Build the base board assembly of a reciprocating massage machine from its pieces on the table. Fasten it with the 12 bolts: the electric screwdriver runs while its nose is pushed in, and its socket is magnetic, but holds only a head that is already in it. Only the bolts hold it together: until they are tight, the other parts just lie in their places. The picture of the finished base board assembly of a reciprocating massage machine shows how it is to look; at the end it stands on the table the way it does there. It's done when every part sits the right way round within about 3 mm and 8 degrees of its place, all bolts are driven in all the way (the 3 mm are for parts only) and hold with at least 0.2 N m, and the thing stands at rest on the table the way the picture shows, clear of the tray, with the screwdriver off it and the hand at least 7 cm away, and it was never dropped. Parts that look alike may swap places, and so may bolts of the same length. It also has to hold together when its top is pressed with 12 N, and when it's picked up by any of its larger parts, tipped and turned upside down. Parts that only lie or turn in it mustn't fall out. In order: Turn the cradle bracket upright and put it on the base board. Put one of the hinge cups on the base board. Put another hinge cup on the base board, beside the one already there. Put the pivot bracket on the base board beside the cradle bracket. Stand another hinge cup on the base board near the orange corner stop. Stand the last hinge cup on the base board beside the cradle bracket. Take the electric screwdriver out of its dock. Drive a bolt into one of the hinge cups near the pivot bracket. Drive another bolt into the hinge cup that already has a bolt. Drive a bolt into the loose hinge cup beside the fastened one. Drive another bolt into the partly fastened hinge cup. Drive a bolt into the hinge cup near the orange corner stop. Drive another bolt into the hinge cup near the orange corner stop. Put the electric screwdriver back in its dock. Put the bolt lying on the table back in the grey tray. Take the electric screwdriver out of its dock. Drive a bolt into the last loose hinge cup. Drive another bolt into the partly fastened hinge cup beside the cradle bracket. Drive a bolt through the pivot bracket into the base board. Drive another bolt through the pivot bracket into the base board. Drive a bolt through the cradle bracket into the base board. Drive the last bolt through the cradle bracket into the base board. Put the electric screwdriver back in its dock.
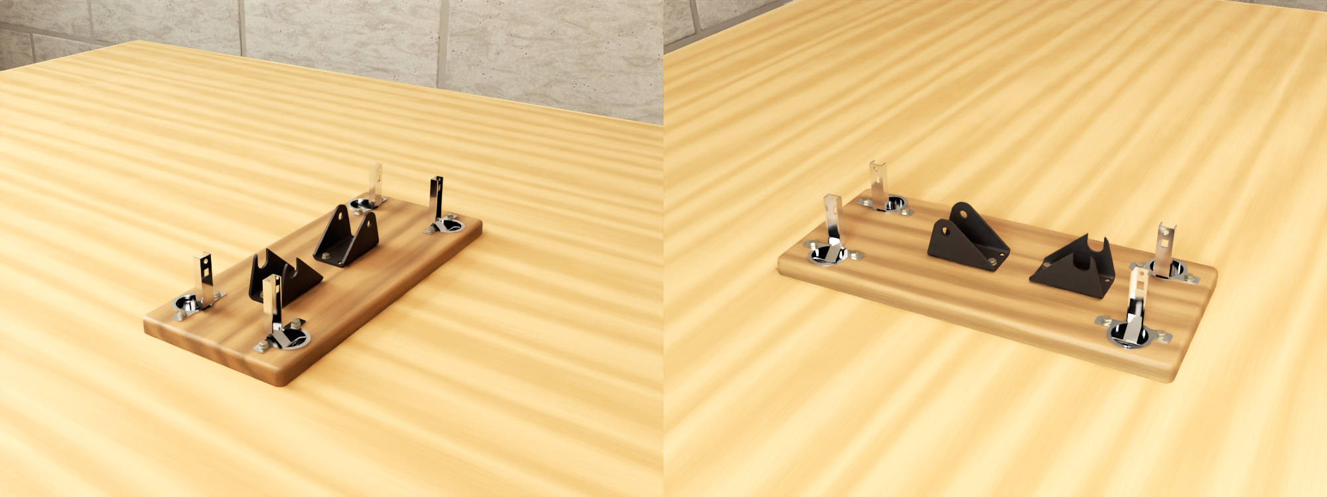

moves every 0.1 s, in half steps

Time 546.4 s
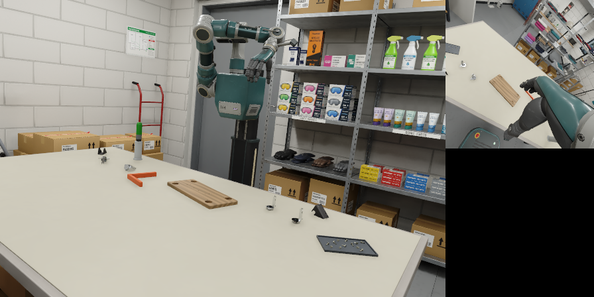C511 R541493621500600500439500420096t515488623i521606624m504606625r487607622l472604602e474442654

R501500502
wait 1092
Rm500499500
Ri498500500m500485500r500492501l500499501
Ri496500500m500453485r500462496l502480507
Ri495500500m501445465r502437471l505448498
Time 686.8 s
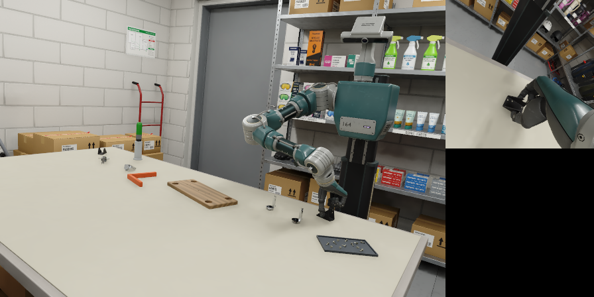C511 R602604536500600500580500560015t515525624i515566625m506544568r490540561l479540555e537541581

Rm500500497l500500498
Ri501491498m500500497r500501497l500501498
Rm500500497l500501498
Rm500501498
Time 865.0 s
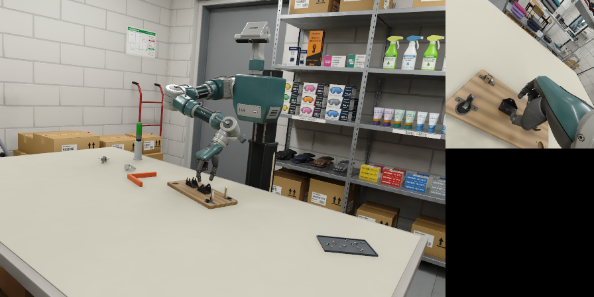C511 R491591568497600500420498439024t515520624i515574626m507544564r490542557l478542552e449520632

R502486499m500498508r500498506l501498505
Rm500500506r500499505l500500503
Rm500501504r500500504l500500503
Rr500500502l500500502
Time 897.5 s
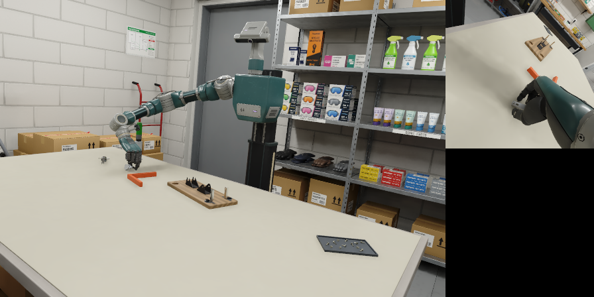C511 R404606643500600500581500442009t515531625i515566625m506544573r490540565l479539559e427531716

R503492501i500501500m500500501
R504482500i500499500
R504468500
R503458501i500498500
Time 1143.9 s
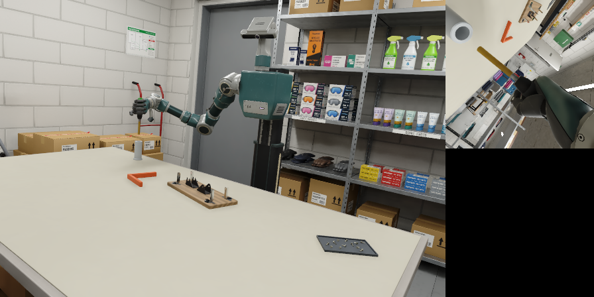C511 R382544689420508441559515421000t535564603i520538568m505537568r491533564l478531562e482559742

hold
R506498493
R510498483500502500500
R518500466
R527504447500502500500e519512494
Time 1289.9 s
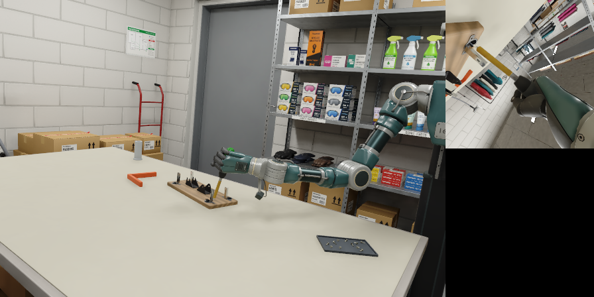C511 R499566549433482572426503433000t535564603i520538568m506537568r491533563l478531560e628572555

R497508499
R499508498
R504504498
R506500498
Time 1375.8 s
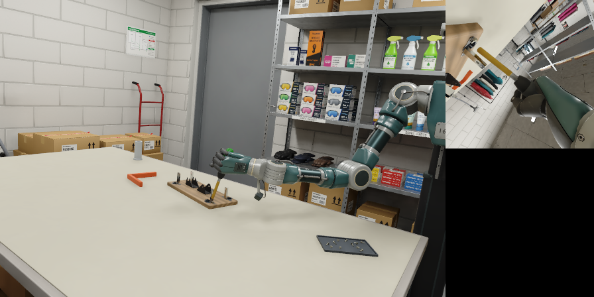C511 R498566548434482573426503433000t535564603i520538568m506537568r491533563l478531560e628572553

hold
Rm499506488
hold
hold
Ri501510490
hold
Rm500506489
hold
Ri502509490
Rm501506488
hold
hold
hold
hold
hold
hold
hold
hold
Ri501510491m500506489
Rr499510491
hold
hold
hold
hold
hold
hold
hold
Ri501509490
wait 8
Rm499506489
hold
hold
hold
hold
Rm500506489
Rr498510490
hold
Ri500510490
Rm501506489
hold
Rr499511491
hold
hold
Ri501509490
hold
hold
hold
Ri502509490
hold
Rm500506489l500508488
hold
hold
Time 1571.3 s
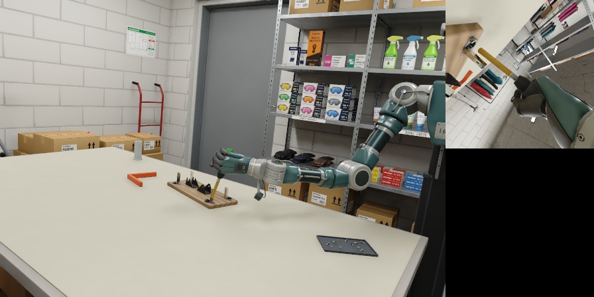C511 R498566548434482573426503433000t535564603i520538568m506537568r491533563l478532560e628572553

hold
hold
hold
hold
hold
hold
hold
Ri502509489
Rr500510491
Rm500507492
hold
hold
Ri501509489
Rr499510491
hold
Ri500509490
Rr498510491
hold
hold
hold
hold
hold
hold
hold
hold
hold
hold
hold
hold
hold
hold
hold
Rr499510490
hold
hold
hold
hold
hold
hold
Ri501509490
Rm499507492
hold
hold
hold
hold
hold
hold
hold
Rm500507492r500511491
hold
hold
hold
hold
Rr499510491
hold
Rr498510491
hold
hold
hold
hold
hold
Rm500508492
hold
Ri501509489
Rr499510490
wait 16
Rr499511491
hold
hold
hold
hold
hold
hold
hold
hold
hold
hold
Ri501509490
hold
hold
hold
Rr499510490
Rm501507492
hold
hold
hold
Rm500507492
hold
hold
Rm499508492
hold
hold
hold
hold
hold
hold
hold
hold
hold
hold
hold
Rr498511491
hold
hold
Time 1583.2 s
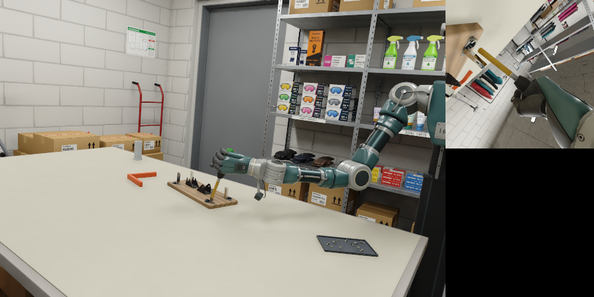C511 R498566548434482573426503433000t535564603i520538567m505537568r491533563l478532560e628572553

hold
hold
hold
hold
Rr499510491
hold
hold
hold
hold
hold
Rr499510490
hold
hold
hold
Ri500509489
hold
hold
Rm500508492
hold
hold
hold
hold
Ri501509489
hold
hold
hold
hold
hold
hold
hold
hold
hold
hold
hold
hold
Rr500511491
hold
Ri502509490
hold
hold
Rr498510491
hold
Ri501509490
hold
Ri500509490
hold
hold
hold
hold
hold
hold
hold
hold
hold
hold
hold
Rr499510490
hold
hold
hold
hold
hold
Ri501509489
hold
hold
hold
hold
hold
hold
hold
hold
hold
hold
Rr499511491
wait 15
Rr499510490
hold
hold
hold
Ri501509490
hold
Rm500507492
hold
hold
hold
hold
hold
hold
hold
hold
hold
hold
hold
hold
hold
Rr498511491
hold
hold
hold
hold
hold
Rr499510491
hold
hold
hold
hold
hold
hold
hold
hold
Rm499508492
Rr499510490
Rl500508489
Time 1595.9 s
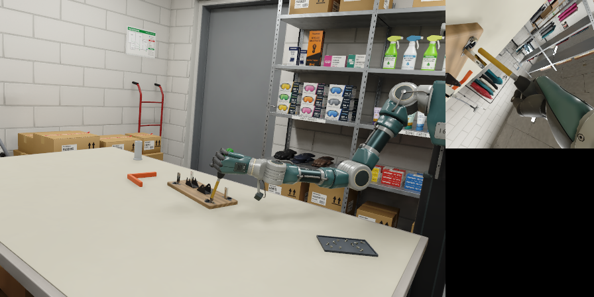C511 R498566548434482573426503433000t535564603i520538567m505537568r491533563l478532560e628572553

hold
hold
hold
hold
hold
Rm500508492
hold
hold
hold
hold
hold
hold
hold
Rr500511491
Rm500507492
hold
hold
hold
Rr499510490
hold
Rr498510490l501508488
hold
hold
hold
hold
hold
hold
hold
hold
hold
Ri501509489
Rl500508488
hold
hold
Rm501508492
hold
hold
hold
Rm500508492r499511491
hold
Rm499508492
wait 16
Ri500509490
Rr499510490
hold
hold
hold
hold
hold
Ri501509490
hold
hold
hold
hold
hold
hold
hold
hold
hold
hold
hold
hold
hold
Ri502509489
hold
hold
Rr498511491
hold
Ri501509490
hold
hold
hold
Ri500509490r499510491
hold
hold
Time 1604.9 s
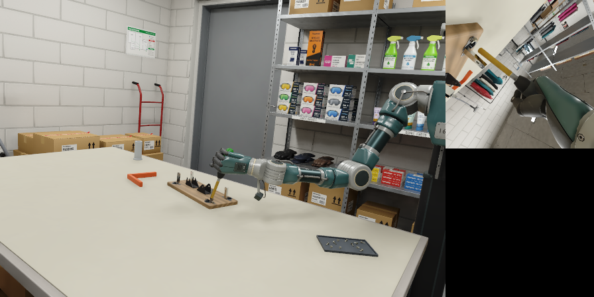C511 R498566548434482573426503433000t535564603i520538567m505536568r491533563l478532560e628572553

hold
hold
hold
Rm500507492
hold
hold
Ri501509489
hold
hold
hold
hold
Rr500510490
hold
hold
hold
hold
hold
Rr499510491
hold
hold
Rr498510491
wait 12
Rr499510491
hold
Ri502509490
hold
Rm500508493
hold
Ri501509490
hold
hold
hold
Ri500509490
Rm500507492
hold
hold
hold
hold
Rr500510490
hold
hold
hold
hold
Rr499510491
hold
hold
Rr498510491
Ri501509489
hold
Rm499507492
hold
hold
hold
hold
hold
hold
hold
Rm500507492
hold
hold
Rr499510491
hold
hold
hold
hold
hold
hold
hold
hold
Rm501507492
hold
Rr500510490
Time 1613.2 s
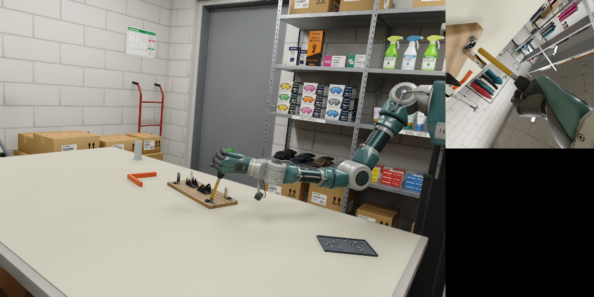C511 R498566548434482573426503433000t535564603i520538567m506536567r491533563l478532560e628572553

Rl500508489
hold
Rm499508492
hold
Rr499511491
hold
hold
Rr498510491
Ri501509490
hold
hold
hold
hold
hold
hold
hold
hold
hold
Rr499510490l501508488
hold
hold
hold
Rl500508488
hold
hold
Rm500508492
hold
hold
hold
hold
hold
hold
hold
hold
hold
hold
Rr499511491
hold
hold
hold
hold
hold
hold
hold
hold
hold
hold
hold
hold
hold
hold
Rr499510490
hold
hold
hold
hold
Ri501509489
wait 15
Rr499511491
hold
hold
hold
hold
Rr498510491
hold
hold
hold
hold
hold
hold
hold
Ri501509490
hold
Rr499510490
hold
hold
hold
hold
hold
hold
Rr499511491
hold
hold
hold
hold
hold
hold
hold
hold
hold
hold
hold
hold
Ri500509489
hold
hold
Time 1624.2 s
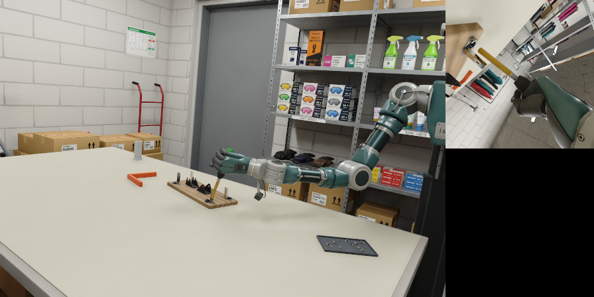C511 R498566548434482573426503433000t535564603i520538567m505537568r491533563l478532560e628572553

Rr499510490
hold
hold
hold
hold
hold
Ri501509489
hold
hold
hold
hold
hold
hold
hold
hold
hold
Ri501509490
hold
hold
hold
hold
hold
hold
hold
hold
hold
hold
Rr499511491
hold
hold
hold
hold
Ri502509489
hold
hold
hold
hold
Ri501509490
hold
hold
hold
Ri500509489
hold
hold
hold
hold
Rr498510490
hold
hold
hold
hold
hold
hold
Rr499510490
hold
hold
Ri501509490
hold
hold
hold
Rr499511491
hold
hold
Rm500507492l500508487
hold
hold
hold
hold
Rl500508488
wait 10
Rm499508492
Rr499510490l501509488
hold
hold
hold
hold
hold
hold
hold
Rm500508492
hold
hold
hold
hold
Rl500508489
Rr499511491
hold
hold
Ri502509489
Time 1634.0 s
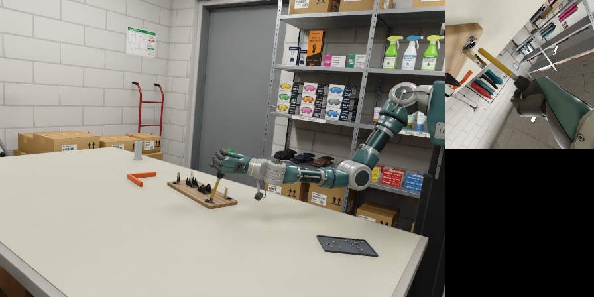C511 R498566548434482573426503433000t535564603i520538567m505537568r491533563l478532560e628572553

hold
hold
Rm500508493
hold
Ri501509489
hold
hold
Ri500509489m500507492
hold
hold
hold
Rl500508488
hold
hold
hold
hold
hold
hold
Rr498510490
hold
hold
Ri501509490
hold
hold
hold
hold
hold
Rr499511491
hold
hold
hold
hold
hold
hold
Rr499510490
hold
hold
hold
hold
hold
hold
hold
hold
hold
hold
hold
hold
Rm499507492
Rr499511491
hold
hold
hold
hold
hold
Rm500507492
hold
hold
hold
hold
hold
hold
hold
hold
hold
Rm500507492
Rr499510490
Ri501509489
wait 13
Rr499511491
hold
hold
hold
hold
hold
Ri501509490m500508493
Rl501509489
hold
hold
hold
hold
Rm500507492l500508488
hold
Rr498510490
hold
hold
hold
hold
hold
hold
Rl500508488
hold
Ri501509489
hold
Rr499510491
hold
hold
hold
hold
hold
hold
hold
hold
hold
hold
hold
Rr500511491
hold
hold
hold
hold
Rm499507492r498510490
hold
hold
Ri500509489
hold
hold
Rm500507492
hold
hold
hold
hold
hold
hold
Ri501509490
hold
hold
hold
hold
hold
Rm501507492
hold
Rr499511491
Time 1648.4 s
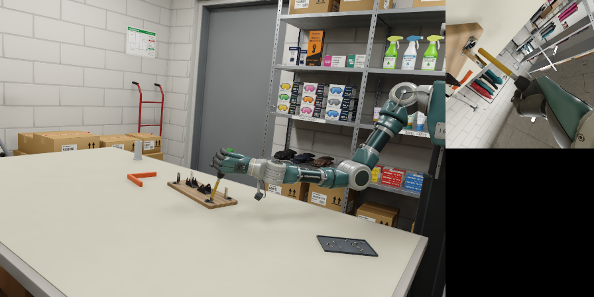C511 R498566548434482573426503433000t535564603i520538567m505536568r491533563l478532560e628572553

Ri501509489
Rm500507492
hold
hold
hold
Rm499507492
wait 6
Rr499510490
Rl500508487
hold
hold
Rl500508488
hold
hold
Rm500508492
hold
hold
hold
Ri502509490
hold
Rr499511491
Ri501509490
hold
Rl501509488
Rm500508493
hold
hold
Ri500509490
hold
hold
hold
hold
hold
Rl500508489
Rm500507492
hold
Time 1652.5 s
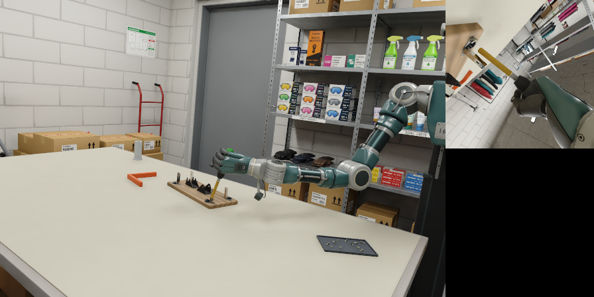C511 R498566548434482573426503433000t535564603i520538568m506537568r491533563l478532560e628572553

hold
hold
hold
hold
hold
hold
Rr498510491
hold
hold
Ri501509489l500508488
hold
hold
Rm499507492
hold
Rr499510490
hold
hold
hold
hold
hold
Rm500507492
hold
hold
hold
hold
hold
hold
hold
Rm500508492r500511491
hold
hold
hold
hold
hold
Rr498510491
hold
hold
Ri502509490
hold
hold
hold
Ri501509490
hold
hold
hold
Ri500509490
hold
hold
hold
Rr499510490
hold
hold
hold
hold
hold
hold
hold
hold
Ri501509489m501508492
hold
hold
hold
Rm500508492r499511491
hold
Rm499508492
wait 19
Rr499510490l501509488
hold
hold
hold
Rl500508488
hold
hold
hold
hold
Ri501509490
hold
hold
hold
hold
hold
hold
Rr498511491
hold
hold
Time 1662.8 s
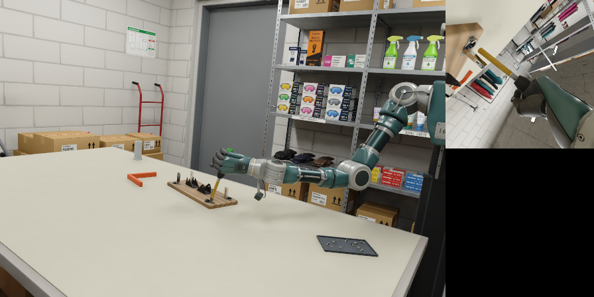C511 R498566548434482573426503433000t535564603i520538568m505537568r491533563l478532560e628572553

hold
hold
hold
Rr499510491
hold
hold
hold
hold
hold
Rl500508488
hold
hold
Rm500508493
hold
hold
hold
hold
Rm500507492
hold
Rr500510490
hold
hold
hold
hold
Rr499510491
hold
hold
Rr498510491
hold
Ri501509489
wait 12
Rr499511491
hold
hold
hold
hold
hold
hold
hold
Rr499510490
hold
hold
hold
hold
hold
hold
hold
hold
hold
Rm499507492
hold
hold
hold
Rr499511491
hold
Ri500509490
hold
hold
hold
Rm500508492
hold
hold
Ri501509490
hold
hold
hold
hold
Rm501507492
hold
hold
Ri501509489r499510490
hold
Rm500508492
hold
hold
Rm499508493
hold
hold
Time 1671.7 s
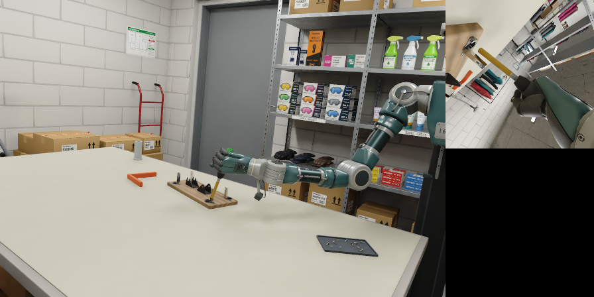C511 R498566548434482573426503433000t535564603i520538567m505536568r490533563l478532560e628572553

hold
hold
hold
hold
Rm500507492
hold
Rr498511491
hold
hold
hold
hold
Rl501509488
hold
hold
hold
hold
Rr499510491l500508488
hold
hold
hold
hold
hold
hold
hold
hold
hold
hold
Ri502509490
Rr499510490
hold
hold
Ri501509490
hold
hold
hold
Ri500509490
hold
hold
Rr499511491
hold
hold
hold
hold
hold
hold
hold
hold
hold
hold
hold
Rl500508489
hold
hold
Ri501509489
hold
hold
hold
Rm500508493
Rl500508488
hold
Rr499510490
hold
hold
hold
hold
Rm500507492
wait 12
Rm499507492
Rr498511491
hold
hold
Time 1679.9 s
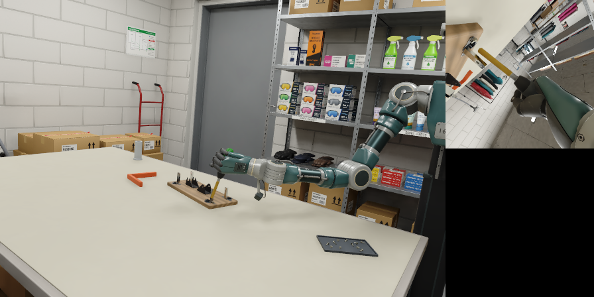C511 R498566548434482573426503433000t535564603i520538567m505537568r491533563l478532560e628572553

hold
hold
hold
Rr499510491
hold
Rm500508492
hold
hold
hold
hold
Rl501508488
hold
Rm500508492
Rr500510490
hold
hold
hold
hold
Rl500508488
Rr499510491
hold
hold
Rr498510491
Ri502509490
hold
hold
Ri501509490
hold
hold
hold
hold
hold
hold
Ri500509490
hold
hold
hold
Rr499511491
hold
hold
hold
hold
hold
Rm501508493
hold
hold
hold
Rm500507492
Ri501509489
Rm499507492
Rr499510490
hold
hold
hold
hold
hold
hold
hold
hold
hold
hold
hold
hold
hold
hold
Rr499511491
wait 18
Ri502509490
hold
hold
hold
Ri501509490
hold
hold
hold
Ri500509490r498510490
hold
hold
hold
Rm500508493
hold
hold
hold
hold
Rr499511491
Rm500507492
hold
Ri501509489
hold
hold
hold
hold
Rr499510490
hold
hold
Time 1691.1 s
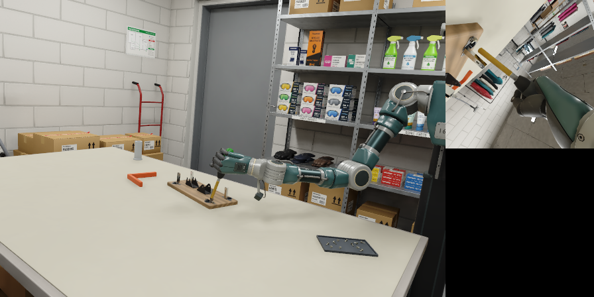C511 R498566548434482573426503433000t535564603i520538567m506537568r490533563l478532560e628572553

hold
hold
hold
hold
hold
hold
hold
Rr499511491
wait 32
Rr499510490
hold
hold
hold
hold
hold
hold
hold
hold
Rl501509489
hold
hold
Rr498511491
hold
hold
Rl500508488
hold
hold
hold
hold
Ri502509490r499510491
hold
hold
Rm499508493
Ri501509490l500508488
hold
hold
hold
Ri500509490m500507492
hold
Rr499510490
hold
hold
hold
hold
Ri501509489
Rl500508488
hold
hold
hold
hold
hold
hold
hold
Rm500507492
hold
hold
Rr499511491
hold
hold
hold
hold
hold
hold
hold
hold
hold
hold
hold
hold
Rm501508492
hold
hold
hold
hold
Rm499508492
Rr499510490
hold
hold
hold
hold
hold
hold
hold
hold
hold
hold
hold
Rl501508487
hold
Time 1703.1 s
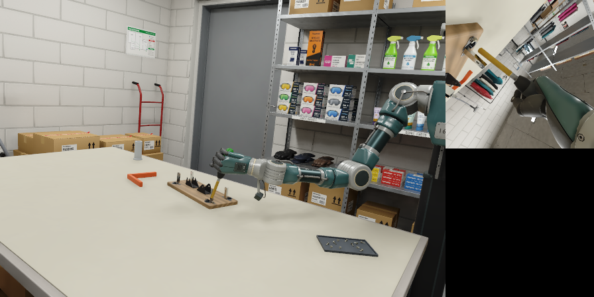C511 R498566548434482573426503433000t535564603i520538567m505536567r491533563l478532560e628572553

hold
Rr499511491
hold
hold
Rm500508493l500508488
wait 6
Rr498511491
hold
hold
hold
Rl501509489
Rm500507492
hold
hold
hold
Rl500508488
hold
hold
Rr499510491
hold
hold
hold
Ri502509490
hold
hold
Ri501509490
Rr499510490
hold
hold
hold
hold
Ri500509490
hold
hold
hold
Rm499508493l500508488
hold
Rr499511491
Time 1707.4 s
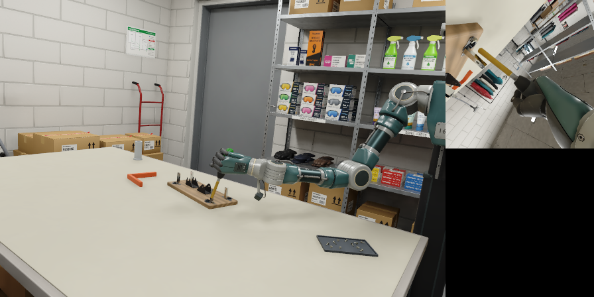C511 R498566548434482573426503433000t535564603i520538568m505537568r491533563l478532560e628572553

hold
hold
Rm500507492
hold
hold
hold
hold
hold
Ri501509489
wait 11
Rm500507492
hold
hold
hold
hold
hold
Rr498510490
hold
hold
hold
hold
hold
Rr499510490
hold
hold
hold
hold
hold
Rr499511491
hold
hold
hold
hold
hold
Rm501508493
hold
hold
hold
hold
Rm499508492
hold
hold
hold
hold
hold
hold
hold
Rm500507492
hold
hold
hold
hold
hold
hold
Ri502509490
hold
hold
hold
hold
Ri501509489
hold
hold
Ri500509490
hold
hold
hold
hold
hold
hold
hold
hold
hold
Rr499510490
hold
hold
hold
hold
hold
hold
hold
Rm499508493
hold
hold
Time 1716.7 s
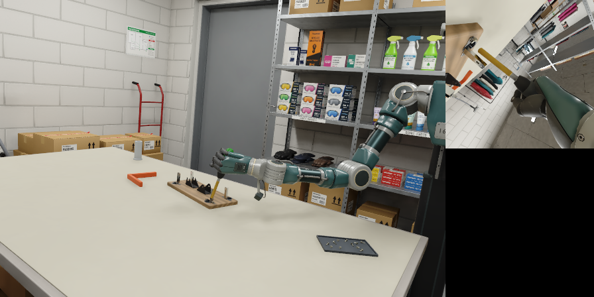C511 R498566548434482573426503433000t535564603i520538567m505537568r491533563l478532560e628572553

hold
hold
Ri501509489
Rm500508492
Rr499511491
hold
hold
hold
hold
hold
hold
Rm500507492
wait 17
Rm501508493
Rr498510490
hold
hold
hold
Rm499507492
hold
hold
hold
Rr499511491
hold
hold
hold
hold
hold
hold
hold
hold
Rr499510490
hold
hold
hold
hold
hold
hold
hold
Rr499511491
Rl501509488
hold
Ri501509490
hold
Rl500508488
hold
hold
Rm500508493
hold
hold
hold
hold
hold
hold
hold
hold
Rm500507492
hold
hold
hold
hold
hold
hold
hold
Ri501509489l500508488
hold
hold
hold
hold
hold
hold
hold
Rr499510490
hold
hold
hold
hold
hold
hold
hold
hold
hold
hold
Rr498511491
hold
hold
hold
hold
Ri500509490m499508493
hold
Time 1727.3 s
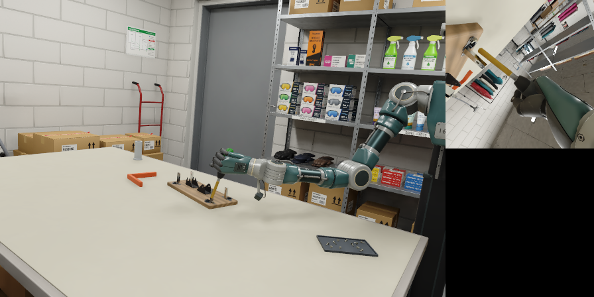C511 R498566548434482573426503433000t535564603i520538567m505536568r490533563l478532560e628572553

hold
Rr499510491
hold
hold
Ri501509489m500507492
hold
hold
hold
Rr500510490
hold
hold
hold
hold
Rm500507492
hold
Rr499511491
hold
Ri501509489
Rr498510491
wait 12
Rm501508493
hold
Rr499511491
hold
Rm500508492
hold
hold
Rm499508492
hold
hold
hold
Rr499510490
hold
hold
hold
hold
hold
hold
Ri502509490
hold
hold
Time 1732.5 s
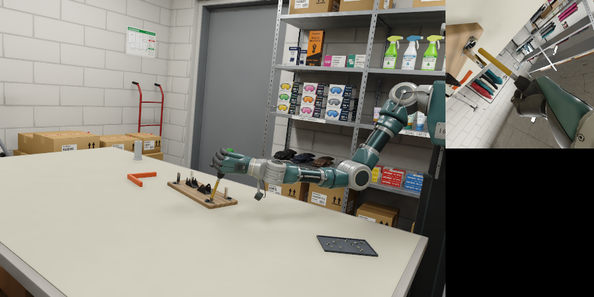C511 R498566548434482573426503433000t535564603i520538567m505537568r491533563l478532560e628572553

hold
Ri501509490
hold
Rr499511491
hold
Ri500509490
hold
Rm500507492
hold
hold
hold
hold
hold
hold
hold
hold
hold
hold
hold
Ri501509489
hold
hold
hold
hold
Rl501509488
hold
hold
hold
hold
Rm500508493
hold
Rr498510490
Rl500508488
hold
hold
hold
hold
hold
hold
Rm500507492
Rr499511491
hold
hold
hold
hold
Rl500508489
hold
hold
Rm499508492
hold
hold
hold
hold
hold
hold
Rl500508488
hold
Rm500508492
hold
hold
hold
hold
Rr499510490
hold
hold
hold
hold
hold
Rm500508493
hold
hold
hold
hold
hold
hold
Rm500507492r499511491
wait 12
Rl501508488
hold
hold
hold
hold
hold
Ri501509490
Rl500508488
hold
hold
hold
Rr499510490
hold
hold
hold
hold
hold
hold
hold
hold
hold
hold
hold
Rr499511491
hold
hold
hold
hold
hold
Rr498510491
hold
hold
hold
hold
Ri501509489
hold
Rm500508493
hold
hold
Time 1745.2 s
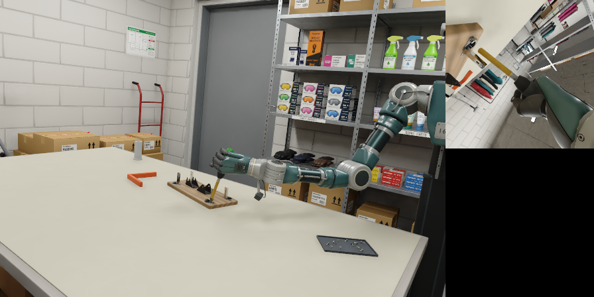C511 R498566548434482573426503433000t535564603i520538567m505536567r491533563l478532560e628572553

Rr499511491
hold
hold
hold
hold
hold
Rm499507492
hold
hold
hold
Rr499510490
hold
hold
Rm500508492
hold
hold
hold
hold
hold
hold
hold
hold
Ri500509490r499511491
hold
Rm500508492
hold
hold
hold
hold
Ri501509489
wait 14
Ri501509489
hold
hold
hold
hold
hold
Rr499510490
hold
hold
hold
hold
hold
hold
hold
hold
hold
hold
hold
hold
Rr499511491
hold
hold
hold
hold
Rm500508493
hold
Rr498510491
hold
hold
hold
hold
hold
hold
hold
Rm500507492
hold
Rr499511491
hold
Ri502509490
hold
hold
hold
hold
Ri501509489
hold
hold
Ri500509490r499510490
hold
hold
hold
hold
hold
hold
hold
hold
Rr499511491
hold
hold
hold
hold
hold
hold
hold
hold
hold
hold
Rm499508493
Ri501509489
hold
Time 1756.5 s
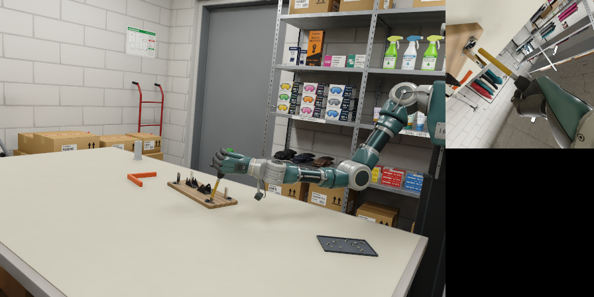C511 R498566548434482573426503433000t535564603i520538567m505537568r491533563l478532560e628572553

hold
hold
hold
hold
hold
Rm500507492
hold
hold
hold
hold
hold
hold
hold
hold
hold
hold
Rm500508492
Rr499510490
hold
hold
hold
hold
hold
hold
hold
hold
hold
hold
hold
Rr498511491
hold
hold
hold
hold
hold
hold
Rr499510491
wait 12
Rr500511491
Ri501509490
hold
hold
hold
hold
Rr498510490
hold
hold
hold
hold
hold
hold
hold
hold
hold
hold
Rr499511491
hold
hold
hold
Ri501509489
hold
hold
hold
hold
hold
hold
hold
hold
hold
Rl500508487
hold
hold
hold
Rl500508488
hold
hold
hold
hold
hold
hold
hold
hold
hold
Rm500508493
Ri500509490l501509488
hold
hold
hold
hold
hold
hold
hold
Ri501509489
hold
hold
hold
Rm500507492l500508489
hold
hold
hold
hold
hold
hold
hold
hold
hold
hold
Rr498510490
hold
hold
hold
hold
hold
Rr499510491l500508489
hold
hold
hold
Ri501509490
hold
hold
hold
Rl500508488
Rr499511491
Rm499508493
hold
hold
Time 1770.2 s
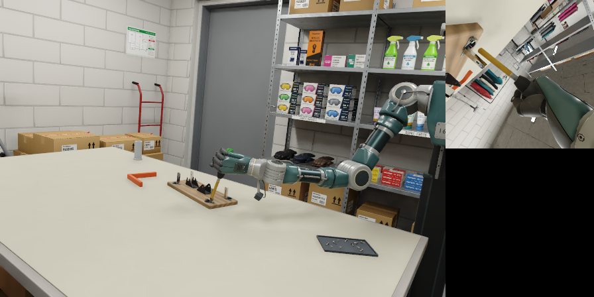C511 R498566548434482573426503433000t535564603i520538567m505536568r491533563l478532560e628572553

hold
hold
hold
hold
Rm500507492
hold
hold
hold
Ri501509489
hold
hold
hold
Rr499510490
Rm500507492
hold
hold
hold
hold
hold
hold
hold
hold
Rl501508488
hold
hold
hold
hold
hold
hold
hold
Rm501508493r499511491
hold
Rm500508493
hold
Rl500508488
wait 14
Rm499507492
hold
hold
hold
hold
hold
hold
hold
hold
hold
hold
hold
hold
Rm500508493
hold
Rr498510491
hold
hold
hold
hold
Rl500508489
Rm500507492
hold
hold
hold
Rr499511491
hold
hold
hold
hold
hold
hold
hold
Rr499510490l501508488
hold
hold
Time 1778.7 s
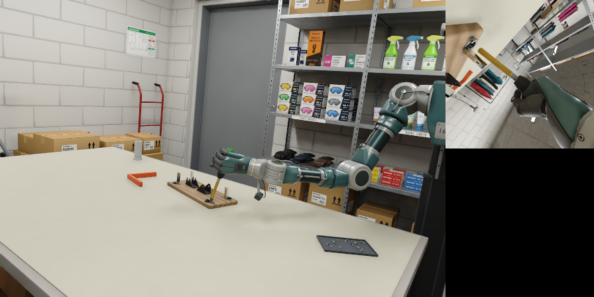C511 R498566548434482573426503433000t535564603i520538567m505536567r491533563l478532560e628572553

hold
hold
hold
hold
Rl500508488
hold
hold
Rr499511491
hold
hold
hold
hold
hold
hold
hold
Rm500508493
hold
hold
hold
hold
hold
hold
hold
hold
Ri500509490
hold
hold
Rm500507492
hold
hold
hold
hold
Ri501509489
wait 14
Ri501509489
hold
hold
Rm499508492
hold
hold
hold
hold
hold
Rr498510490
hold
hold
Rm500508493
hold
hold
Rr499510491
hold
hold
hold
Ri502509490m500507492
hold
hold
hold
Rr499511491
Ri501509490
hold
hold
Ri500509490
hold
hold
hold
hold
hold
hold
hold
Ri501509489
hold
hold
Rr499510490
hold
hold
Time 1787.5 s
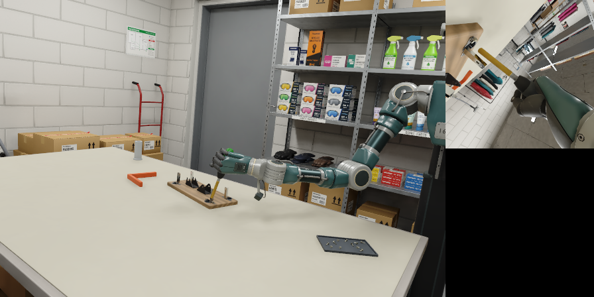C511 R498566548434482573426503433000t535564603i520538567m505536567r490533563l478532560e628572553

hold
hold
hold
hold
hold
hold
hold
hold
Rr499511491
Rm501508493
hold
hold
Rm500508493
hold
hold
hold
Rm499508492
hold
hold
hold
hold
hold
hold
hold
hold
hold
hold
Rm500507492
hold
hold
hold
hold
hold
hold
hold
hold
hold
Rr498510491
hold
hold
hold
hold
hold
hold
Rm500508493
hold
Rr499510491
hold
hold
hold
hold
hold
hold
hold
hold
Rm500507492r499510490
hold
hold
Ri501509490
hold
hold
hold
hold
Rr499511491
hold
hold
hold
hold
hold
Rm499508493
hold
hold
hold
hold
hold
hold
hold
Rm500507492
hold
hold
hold
hold
hold
hold
hold
hold
hold
hold
hold
Rm500508492
hold
hold
hold
hold
hold
hold
Ri500509489
hold
hold
Ri501509489
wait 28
Ri502509489
hold
Rm500508493
hold
Ri501509489
Rl501509488
hold
hold
Ri500509489
hold
hold
hold
hold
Rl500508488
Rm500507492r498510490
hold
hold
hold
hold
hold
Rl500508489
Rr499511491
hold
hold
hold
hold
hold
hold
Ri501509490
hold
hold
hold
Rr499510490
Rl500508488
hold
hold
hold
hold
hold
Rr499511491
hold
Rm499508493
hold
Ri501509489
hold
hold
hold
hold
hold
Rm500507492
hold
hold
hold
hold
hold
hold
hold
Rm500508492
hold
hold
hold
hold
Rl501508488
hold
hold
hold
hold
hold
hold
hold
Rr499510490l500508488
hold
hold
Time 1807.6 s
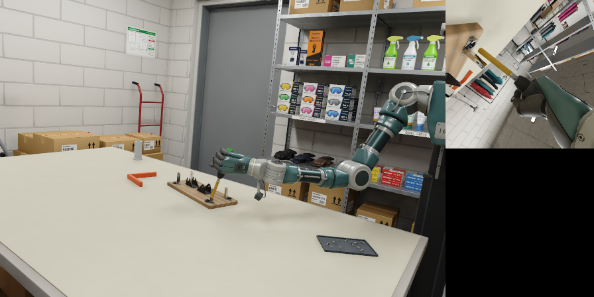C511 R498566548434482573426503433000t535564603i520538567m505536567r491533563l478532560e628572553

hold
hold
Rm500508493
hold
hold
hold
hold
hold
Rr499511491
hold
hold
hold
hold
hold
hold
Rm500507492
hold
hold
hold
Rr498510491
hold
hold
hold
hold
hold
hold
hold
hold
Rr499511491
hold
hold
hold
hold
hold
hold
hold
hold
hold
hold
hold
Rm499508493
hold
Rr499510490
hold
hold
hold
hold
Ri501509490m500508492
hold
hold
hold
Rr499511491
hold
hold
hold
hold
hold
hold
Rm500508492
hold
hold
hold
hold
hold
hold
Ri500509489
hold
hold
hold
hold
hold
hold
Ri501509489
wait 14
Ri501509489
hold
hold
hold
Rr499510490
hold
hold
hold
hold
Rm501507492
hold
hold
hold
Rm500508492
hold
Rr498511491
Rm499508493
hold
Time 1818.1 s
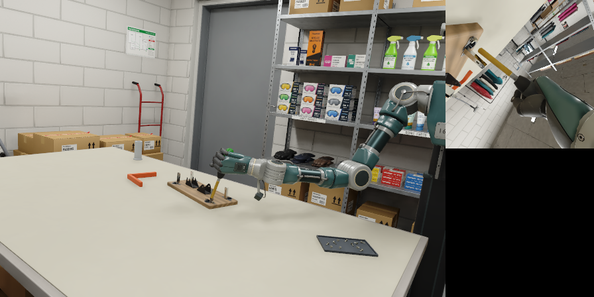C511 R498566548434482573426503433000t535564603i520538567m506536567r490533563l478532560e628572553

hold
hold
hold
Rr499511491
hold
hold
hold
hold
hold
Ri501509490
Rm500507492
hold
hold
hold
hold
hold
hold
hold
hold
hold
hold
Rr499510490
hold
hold
hold
hold
hold
hold
Rr499511491
Rm500508493
hold
hold
hold
hold
hold
hold
Ri501509489
hold
hold
hold
hold
hold
hold
hold
hold
Rm499507492
hold
hold
hold
hold
hold
Rm500508492
hold
hold
hold
hold
hold
hold
hold
hold
hold
hold
Rm500508493
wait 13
Rm500507492
hold
hold
hold
hold
hold
Ri500509490
hold
hold
hold
hold
hold
Rr498510491
hold
hold
Ri501509489m500508493
hold
hold
hold
hold
Rr499511491
hold
hold
hold
hold
hold
hold
Ri501509490m500507492
hold
Rr499510491
hold
hold
hold
hold
hold
hold
hold
Rr499510490
Ri502509489
hold
Rm499508493
hold
hold
Ri501509490
Rr499511491
hold
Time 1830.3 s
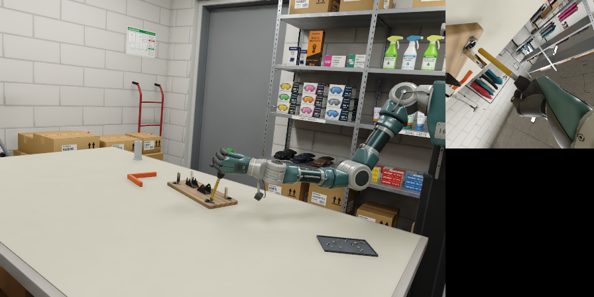C511 R498566548434482573426503433000t535564603i520538567m505537568r491533563l478532560e628572553

Ri500509489
hold
hold
hold
hold
Rm500507492
hold
Rl501509489
hold
hold
hold
hold
Rm500508492l500508488
hold
hold
hold
Ri501509490
hold
hold
hold
hold
Rm500508493
hold
Rl500508488
hold
hold
hold
hold
Ri501509489
hold
Rm500507492
hold
hold
hold
hold
hold
hold
hold
hold
Rr498510491
hold
hold
hold
hold
hold
hold
hold
hold
Rr499510491
hold
hold
hold
hold
hold
hold
Rm499508493r499511491
hold
hold
Rl500508488
hold
hold
hold
hold
Rm500508492
hold
hold
hold
Rr499510490
hold
hold
hold
Rm500507492
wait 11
Rr499511491
hold
hold
Rm501508493
hold
hold
Rm500508493
hold
hold
hold
Rm499508493
hold
hold
hold
Rm500507492
hold
hold
hold
hold
hold
hold
hold
hold
hold
Rl501508487
hold
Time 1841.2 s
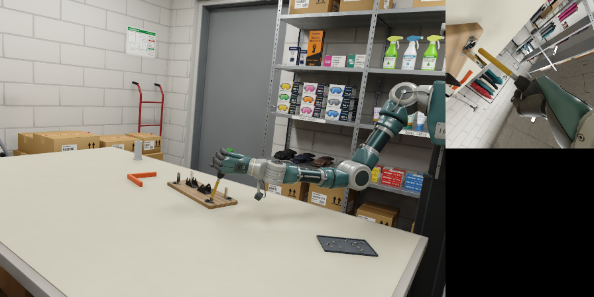C511 R498566548434482573426503433000t535564603i520538567m505536567r491533563l478531560e628572553

hold
hold
Rm500508493
Ri500509490
Rl500508488
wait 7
Ri501509489
hold
hold
hold
hold
hold
Rl501509489
hold
Rr498510491
hold
Rm499507492l500508488
hold
hold
hold
hold
Ri501509490
hold
Rr499510490
Rm500508492
hold
hold
hold
Rr499511491
hold
hold
hold
hold
Rm500508492l500508488
hold
hold
hold
hold
Ri502509489
hold
hold
hold
Ri501509489
hold
hold
hold
Rm500508493
Ri500509489
hold
hold
